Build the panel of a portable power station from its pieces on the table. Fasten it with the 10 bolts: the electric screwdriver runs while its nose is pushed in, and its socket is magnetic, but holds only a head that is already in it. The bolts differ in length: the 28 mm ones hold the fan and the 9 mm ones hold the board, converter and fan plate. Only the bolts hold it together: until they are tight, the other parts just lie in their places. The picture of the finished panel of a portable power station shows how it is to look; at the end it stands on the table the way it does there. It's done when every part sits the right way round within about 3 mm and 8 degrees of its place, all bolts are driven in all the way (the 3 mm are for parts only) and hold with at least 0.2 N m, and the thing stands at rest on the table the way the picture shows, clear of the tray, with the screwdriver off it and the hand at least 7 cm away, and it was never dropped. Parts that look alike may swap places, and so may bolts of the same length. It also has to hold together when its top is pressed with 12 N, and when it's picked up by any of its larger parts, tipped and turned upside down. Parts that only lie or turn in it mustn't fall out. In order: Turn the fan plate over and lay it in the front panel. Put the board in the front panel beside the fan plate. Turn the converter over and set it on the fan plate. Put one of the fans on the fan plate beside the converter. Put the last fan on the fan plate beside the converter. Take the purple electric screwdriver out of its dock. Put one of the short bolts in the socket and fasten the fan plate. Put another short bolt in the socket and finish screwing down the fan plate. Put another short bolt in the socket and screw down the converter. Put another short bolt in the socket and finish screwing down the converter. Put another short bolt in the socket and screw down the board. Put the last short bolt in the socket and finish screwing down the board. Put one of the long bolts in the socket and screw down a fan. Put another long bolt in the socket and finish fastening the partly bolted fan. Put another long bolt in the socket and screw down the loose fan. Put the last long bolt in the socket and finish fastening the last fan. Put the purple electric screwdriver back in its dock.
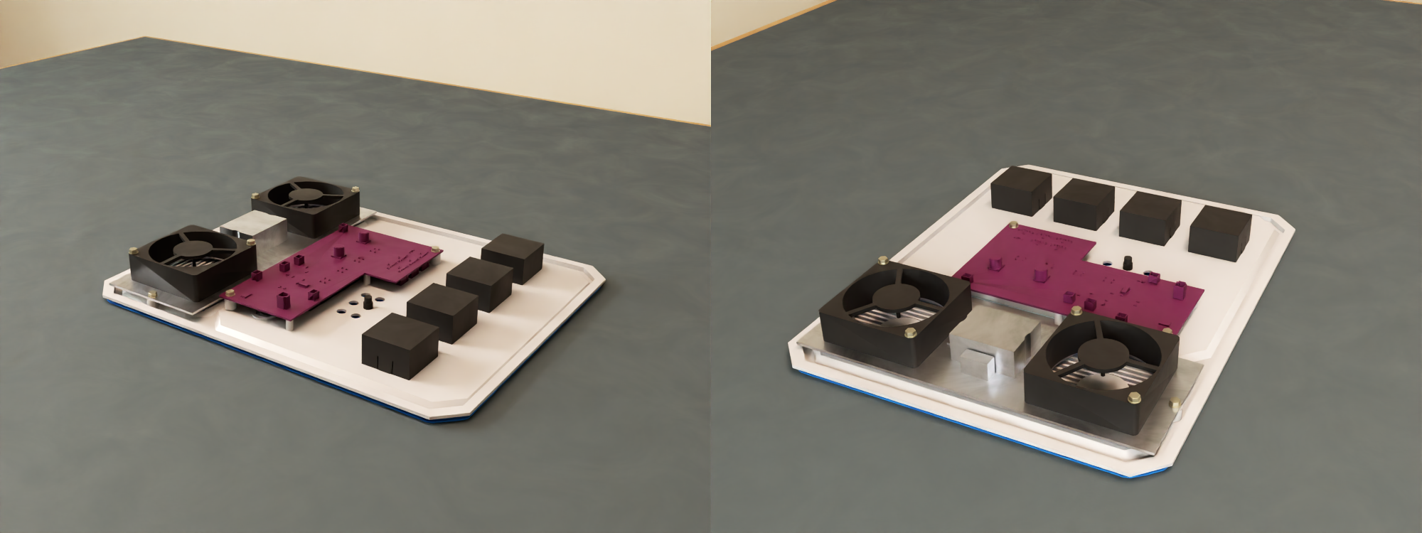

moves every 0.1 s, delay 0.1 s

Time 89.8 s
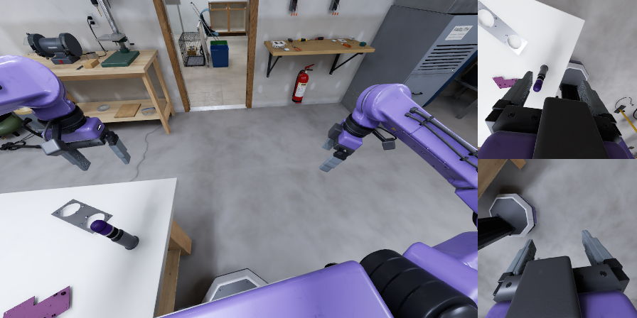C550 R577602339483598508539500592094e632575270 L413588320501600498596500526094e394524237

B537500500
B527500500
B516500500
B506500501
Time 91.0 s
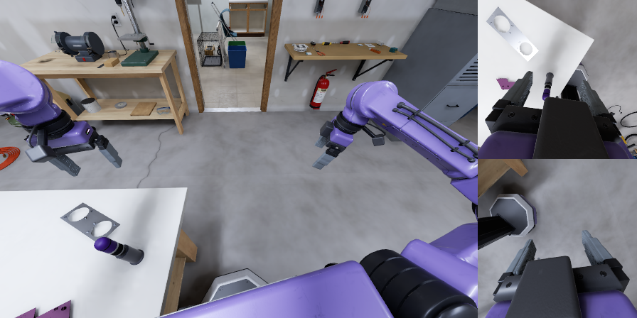C550 R571602342482598507535500594094e630570275 L408588315501600498595500531094e392525232

R485499507500497500500 L488500487500497500500 B500500558
R485499507501497500500 L488501488500496500500 B500500563
R485500506501497501500 L489500488500496500500 B500500568
R486500505501497500500 L491500489500497500500 B500500573
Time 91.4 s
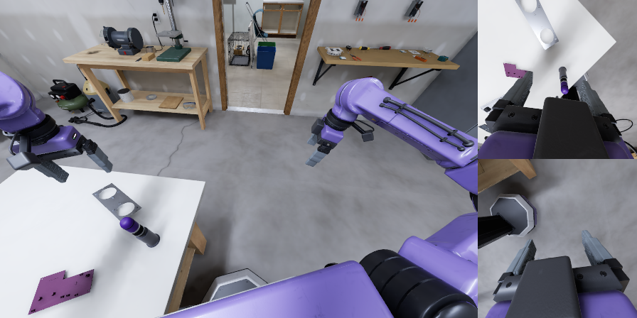C550 R565602345482598506531500595094e628565279 L403588311501600498594499535094e389527227

R487500505500497500500 L491499489499497500500 B500500577
R488500505500497500500 L492500490e493508491 B500500581
R490500504 L492500491500498500500e489513492 B500500584
R491499503500498500500 L494500492500498500500e487516493 B500500586
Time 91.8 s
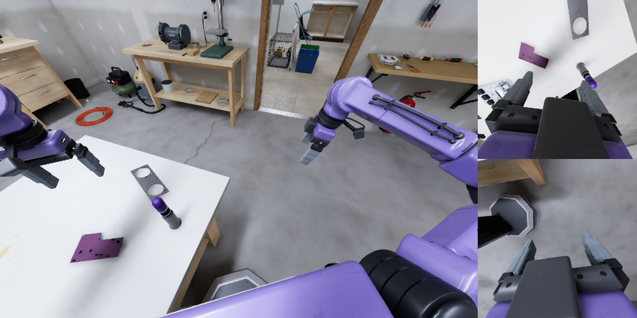C550 R561602347482598505528500596094e625562283 L400588307502600498592499539094e388528223

R492499502 L494500493e489514495 B500500588
R494499502500498500500 L496500494 B500500590
R495500502 L497500495500499500500e493510497 B500500591
R496500502 L498500496 B500500591
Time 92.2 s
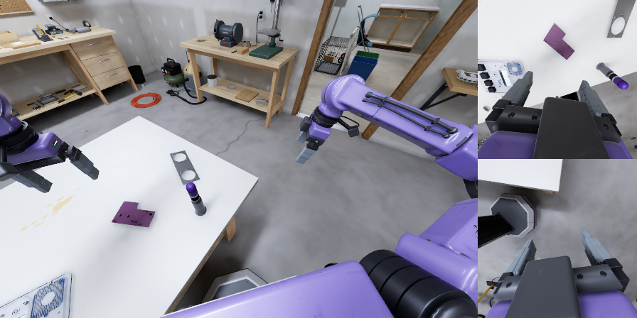C550 R558602348482598505526500597094e624560285 L398588305502600498591499540094e384533221

L499500497500499500500 B500500591
L499500499 B500500590
R501499499 B500500589
R502499499 L501499501 B500500587
